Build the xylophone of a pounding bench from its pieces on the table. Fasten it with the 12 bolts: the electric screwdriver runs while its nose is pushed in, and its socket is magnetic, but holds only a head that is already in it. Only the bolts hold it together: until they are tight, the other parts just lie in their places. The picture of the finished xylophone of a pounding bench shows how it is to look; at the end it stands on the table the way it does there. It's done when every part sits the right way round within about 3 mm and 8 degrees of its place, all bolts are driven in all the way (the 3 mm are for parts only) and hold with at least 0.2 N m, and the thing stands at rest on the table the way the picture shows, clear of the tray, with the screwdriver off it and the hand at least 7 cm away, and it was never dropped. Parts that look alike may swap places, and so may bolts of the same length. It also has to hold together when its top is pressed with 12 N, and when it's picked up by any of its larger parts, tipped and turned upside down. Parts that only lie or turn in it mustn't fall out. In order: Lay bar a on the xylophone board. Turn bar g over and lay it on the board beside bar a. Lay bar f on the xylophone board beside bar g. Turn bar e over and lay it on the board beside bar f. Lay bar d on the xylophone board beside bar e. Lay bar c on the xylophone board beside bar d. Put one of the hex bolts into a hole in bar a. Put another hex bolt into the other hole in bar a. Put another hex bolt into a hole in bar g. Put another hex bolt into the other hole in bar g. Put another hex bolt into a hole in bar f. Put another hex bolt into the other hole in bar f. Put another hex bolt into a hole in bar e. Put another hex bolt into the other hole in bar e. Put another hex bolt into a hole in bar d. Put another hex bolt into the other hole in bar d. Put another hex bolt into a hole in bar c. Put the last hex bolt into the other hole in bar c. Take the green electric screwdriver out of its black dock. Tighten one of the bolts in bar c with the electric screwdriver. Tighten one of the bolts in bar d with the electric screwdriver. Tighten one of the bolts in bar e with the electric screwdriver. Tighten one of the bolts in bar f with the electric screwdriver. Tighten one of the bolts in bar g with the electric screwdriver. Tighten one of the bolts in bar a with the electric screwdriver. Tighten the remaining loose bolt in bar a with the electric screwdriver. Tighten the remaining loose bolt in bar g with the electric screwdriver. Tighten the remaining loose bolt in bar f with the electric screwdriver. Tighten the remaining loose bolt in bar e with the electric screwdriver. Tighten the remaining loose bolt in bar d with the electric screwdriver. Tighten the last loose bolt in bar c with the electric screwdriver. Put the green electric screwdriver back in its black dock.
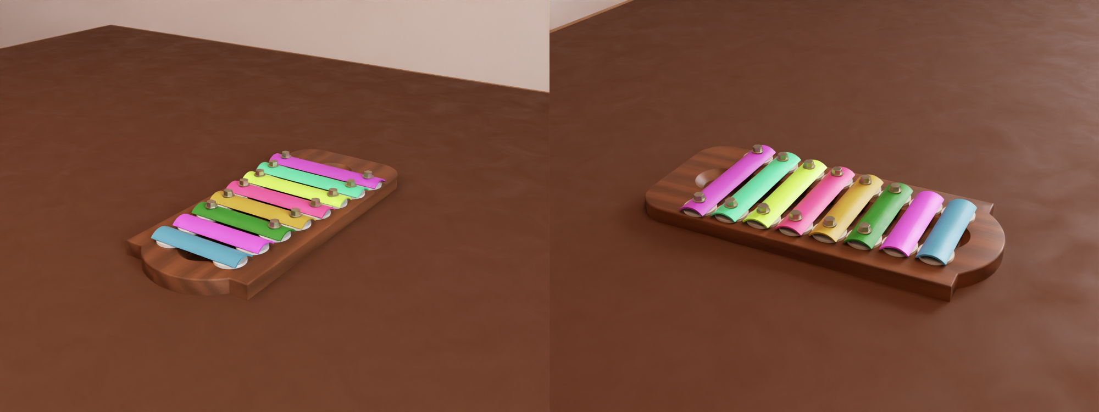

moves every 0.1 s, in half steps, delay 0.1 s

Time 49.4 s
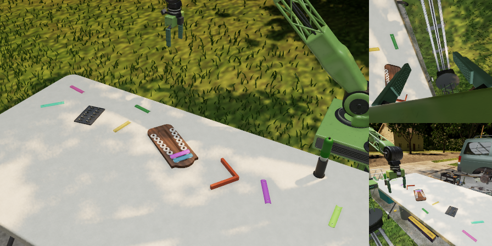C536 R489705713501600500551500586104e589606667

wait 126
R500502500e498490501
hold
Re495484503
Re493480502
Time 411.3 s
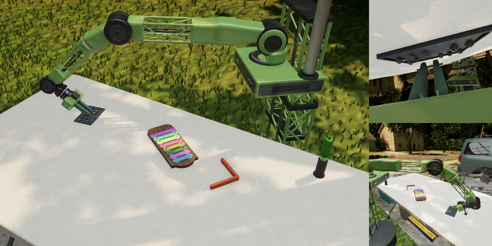C536 R386774648579556475531500595014e426666665

R493498502
R496498501
R496498501
hold
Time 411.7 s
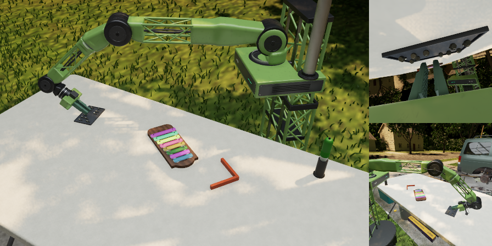C536 R385773649579556475531500595014e426667665

hold
hold
hold
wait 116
R506502500
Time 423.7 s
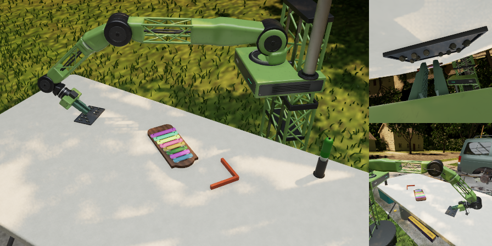C536 R384773649579556475531500595014e426667665

R513506497
R516508494
R516510494
R513510497
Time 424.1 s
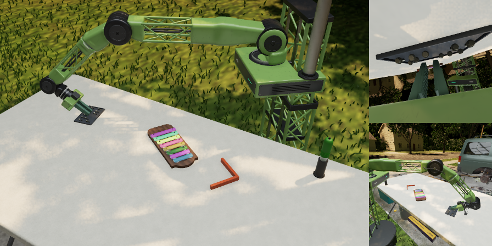C536 R388775648579556475531500595014e426665664

R509510498
R504508499
R502504499
R500502500
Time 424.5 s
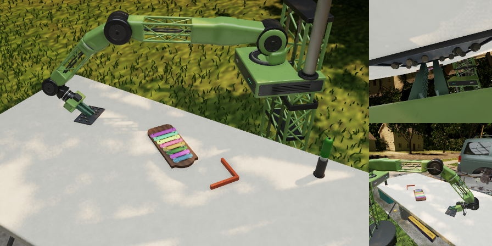C536 R389777648579556475531500595014e426665664

R500502500
R500502500
hold
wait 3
R500500500502500501486
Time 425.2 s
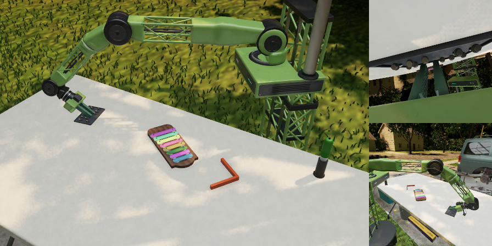C536 R389777647579556475531500595014e426666664

hold
R500500500
hold
hold
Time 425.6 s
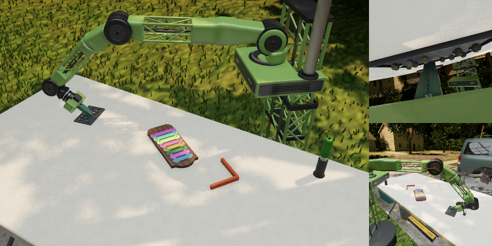C536 R389777647579557475531499595000e426665664

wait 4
R500500500500500500514
hold
hold
hold
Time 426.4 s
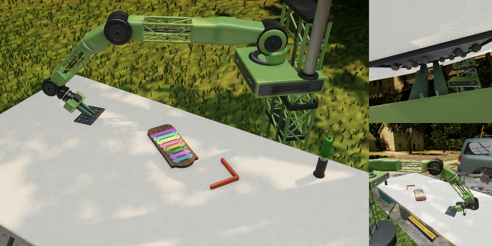C536 R389777647579557475531499595014e426665664

hold
R498494501
R493486502
R489484503
R486486506
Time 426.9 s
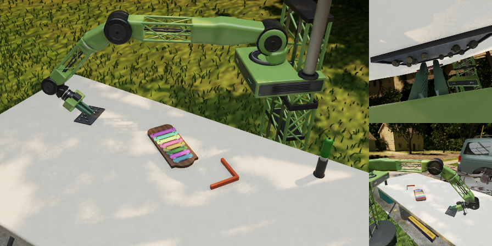C536 R388775648579557475531499595014e426665664

R486490506
R491494504
R494498500
R494500500
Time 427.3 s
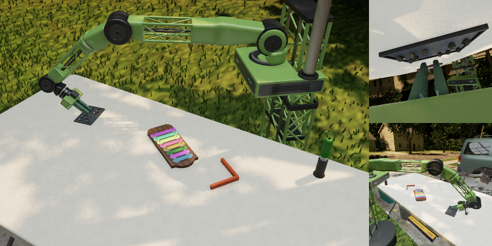C536 R385773649579557475531499595014e426666665

R494500500
hold
hold
R500500500
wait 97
R507502498
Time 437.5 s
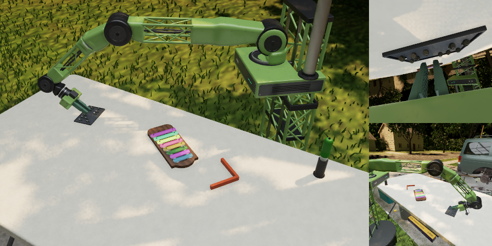C536 R384773649579557475531499595014e426667665

R516506494
R519510493
R516512496
R509510498
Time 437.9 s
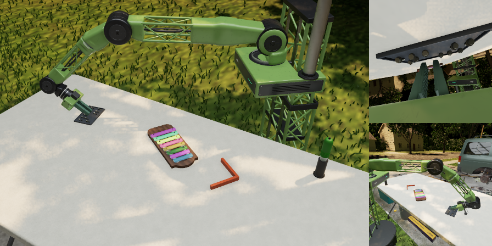C536 R388775648579557475531499595014e426665664

R504506499
R502506499
R502506499
R502504499
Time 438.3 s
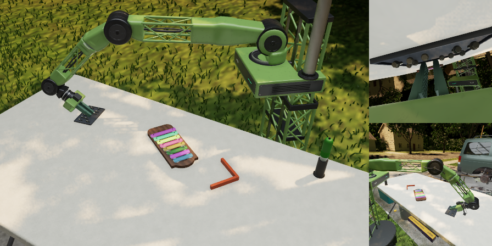C536 R389776648579557475531499595014e426665664

hold
R500500500
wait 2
R500500500
hold
R500500500500500500486
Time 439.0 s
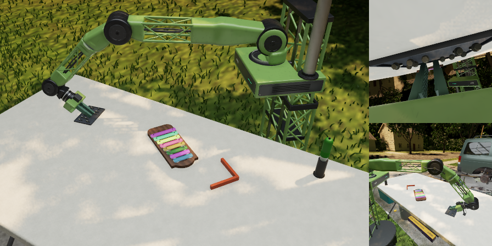C536 R389777647579557475531499595014e426665664

hold
hold
hold
hold
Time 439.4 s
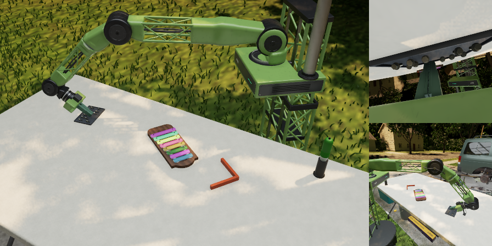C536 R389777647579557475531499595000e426665664

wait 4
R500500500500500500514
hold
hold
hold
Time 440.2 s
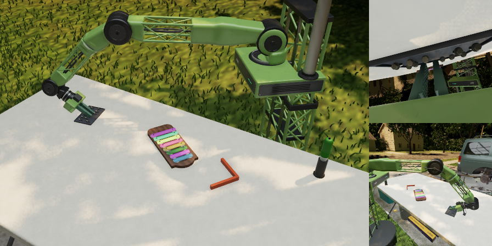C536 R389777647579557475531499595014e426665664

hold
R498496501
R493488502
R489484503
R484484506
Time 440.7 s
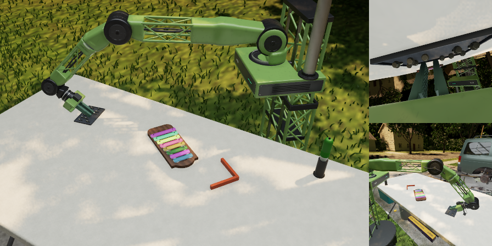C536 R388775648579557475531499595014e426665664

R484490506
R488494505
hold
R498498501
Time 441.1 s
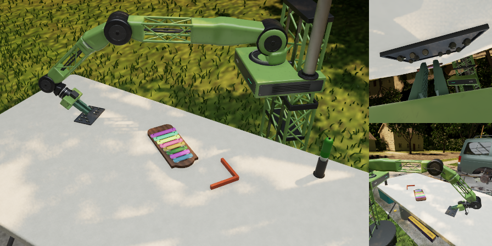C536 R385773649579557475531499595014e426666665

hold
R498500499
R498500499
hold
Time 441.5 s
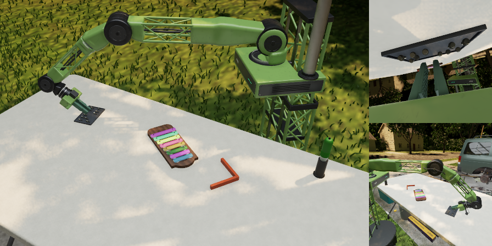C536 R385773649579557475531499595014e426666665

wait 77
R500502500
hold
hold
hold
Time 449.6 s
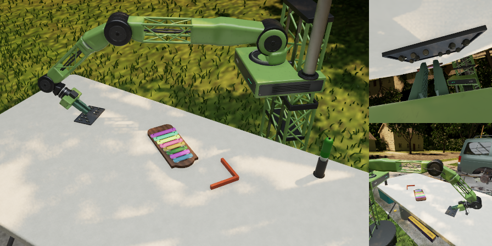C536 R385773649579557475531499595014e426667665

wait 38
R504502499
R511506497
R516510496
R516512494
R512512495
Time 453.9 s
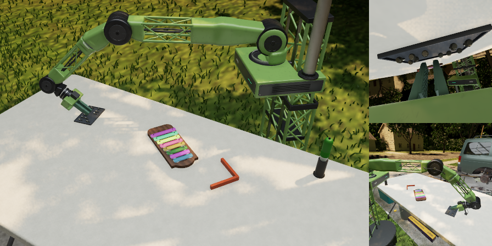C536 R387775648579557475531499595014e426665664

R507510498
R504508499
R502504499
R502502499
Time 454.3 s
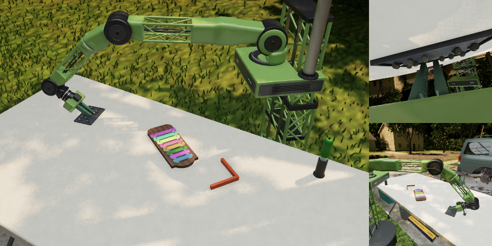C536 R389777648579557475531499595014e426665664

hold
R500502500
hold
hold
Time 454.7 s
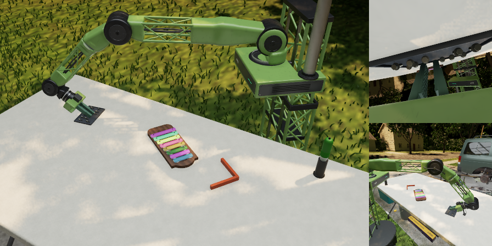C536 R389777647579557475531499595014e426666664

hold
hold
R500500500499500502486
hold
hold
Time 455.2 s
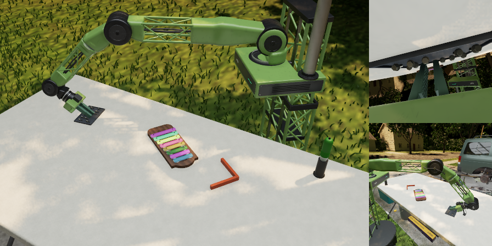C536 R389777647578557475531500595012e426665664

hold
hold
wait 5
R500500500500500500514
hold
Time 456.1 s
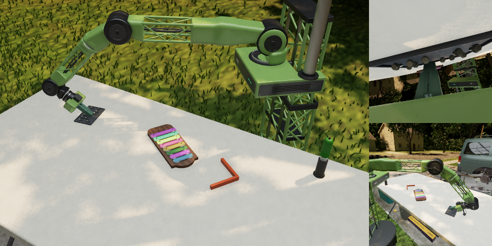C536 R389777647578557475531500595000e426665664

hold
hold
R498498499
R496490501
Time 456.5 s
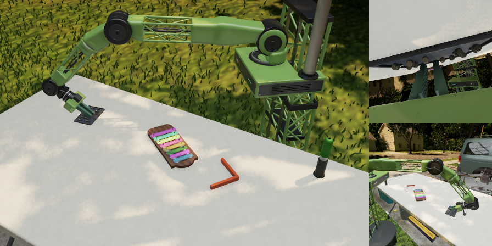C536 R389777647578557475531500595014e426665664

R491486502
R487486503
R484490504
R488492505
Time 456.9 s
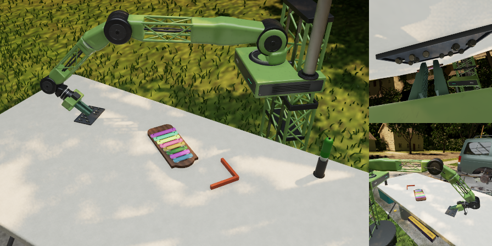C536 R386774648578557475531500595014e426665664

R490494506
R493496502
R496498501
hold
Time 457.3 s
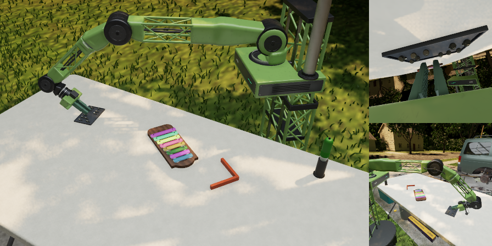C536 R385773649578557475531500595014e426666665

hold
hold
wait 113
R500492500500502500500
R498478499500506500500
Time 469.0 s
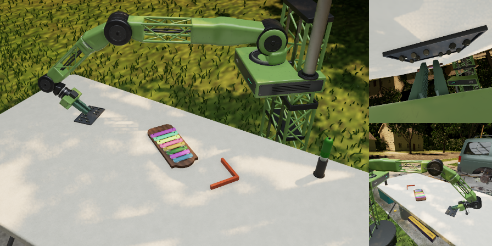C536 R385773649578557475531500595014e426665665

R490478493500512500500
R478490483498518499500
R476506483499520498500
R480512488500518500500
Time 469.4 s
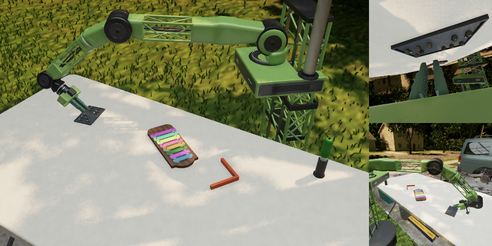C536 R381770646575557467540500591014e426664666

R488512492500514500500
R493512494500508500500
R497510497
R499506498
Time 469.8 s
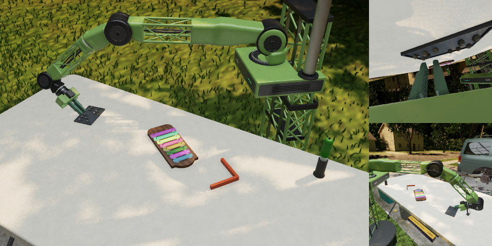C536 R379772645572557461548500588014e426668668

hold
R498502501
hold
hold
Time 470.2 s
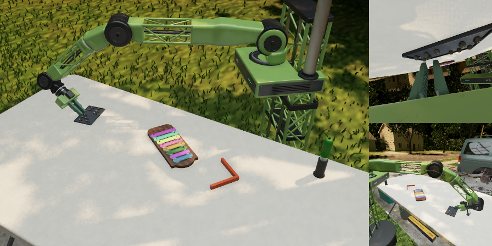C536 R378773645572557461548500588014e426670668

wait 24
R501502498
R507504496500498500500
R515508492500496500500
R517510490500494500500
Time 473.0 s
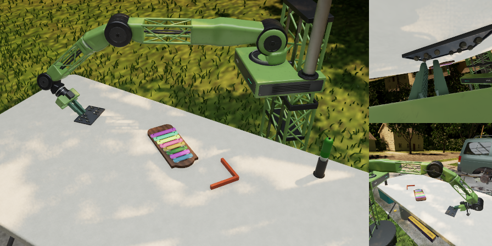C536 R380774644573557461547500588014e426669667

R517512492
R512510495500498500500
R505508497
R501506496
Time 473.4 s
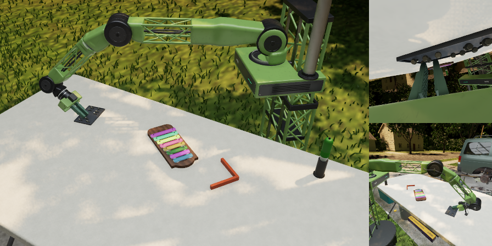C536 R383776643574557463545500589014e426668666

R501504498
R500502500
R500504500
hold
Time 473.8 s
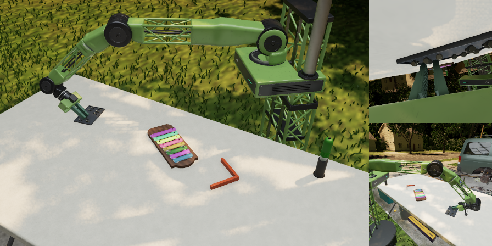C536 R383777642574557463545500589014e426669665

hold
hold
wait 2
R500500500500500500486
hold
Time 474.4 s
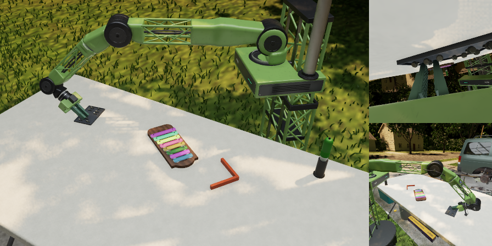C536 R383777642574557463545500589010e426669665

hold
hold
hold
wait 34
R502492499
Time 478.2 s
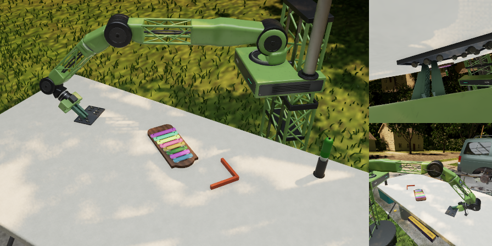C536 R383777642574557463545500589007e426669665

R505474497500498500500
R512458495503494505500
R522454494506486514500
R532458490507480519500
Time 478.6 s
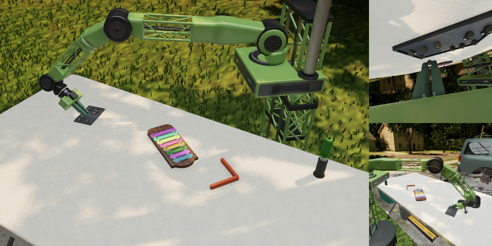C536 R386770641572561468540500592007e427656663

R539468486509474519500
R547482482509470519500
R554490478507468519500
R556494478506466516500
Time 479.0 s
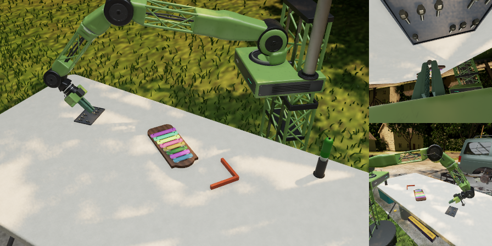C536 R396765637568573487520499598007e432634652

R553496479506466516500
R553496479504466516500
R553498481503464513500
R551502481501464513500
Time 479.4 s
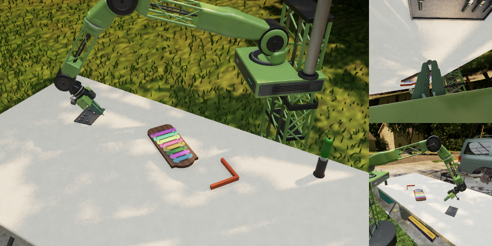C536 R408765633560580506494497600007e437620640

R549502480499464512500
R548500484499466510500
R545500481497466510500
R543502481495464509500
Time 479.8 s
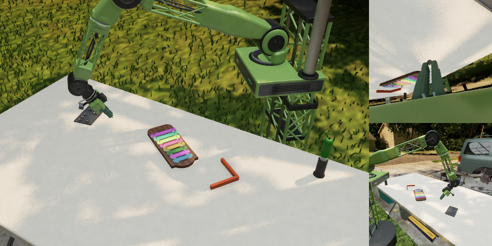C536 R418765629549585520468497595007e443610629

R544502477495464509500
R546502477493464509500
R547498480494464507500
R548496484492466506500
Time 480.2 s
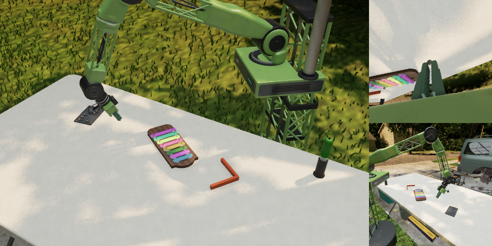C536 R428766625537589528443498582007e449603620

R546500484492466506500
R545500481490466506500
R546502477491464504500
R543500479489464503500
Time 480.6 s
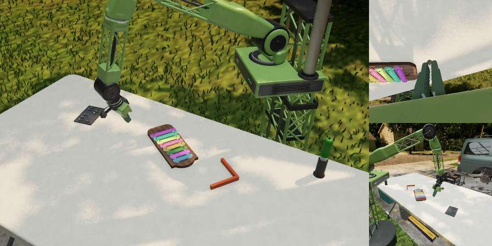C536 R436766621526592530425500566007e453598614

R545500479487466503500
R547498480487468503500
R548498478487466503500
R548496476485466502500
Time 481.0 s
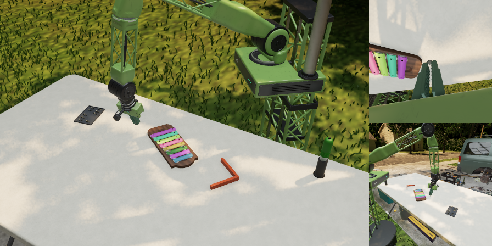C536 R447766615515595526409503540007e460591607

R550498477485468500500
R552500477484468500500
R550500477482468499500
R547498480482468499500
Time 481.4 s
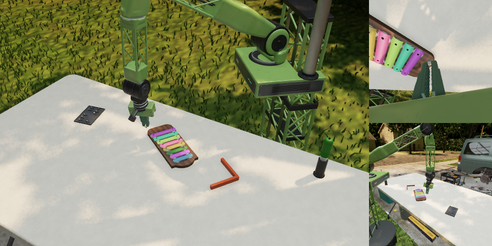C536 R458766609509598517401506515007e464587603

R548500478482468499500
R550502477480470499500
R553502475478470498500
R556502478478470498500
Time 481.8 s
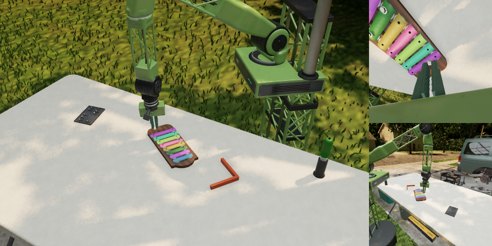C536 R468766603507600504401507490007e466586602

R558502479476472496500
R558500477474474495500
R559500475474474495500
R556504476475476493500
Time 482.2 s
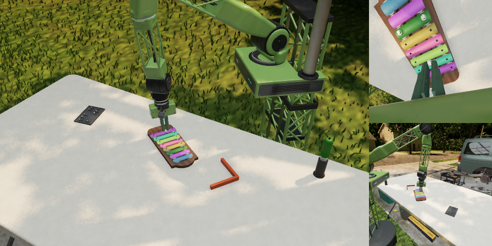C536 R481766597510599487405506468007e465587601

R554508478475478493500
R547510482475480493500
R535512485481484495500
R527514487487490494500
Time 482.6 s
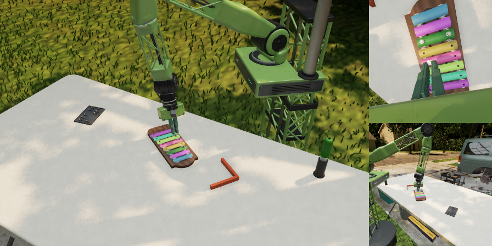C536 R491768592517595473412503453007e461593601

R522512487
R517512492
R512510495
R507508498
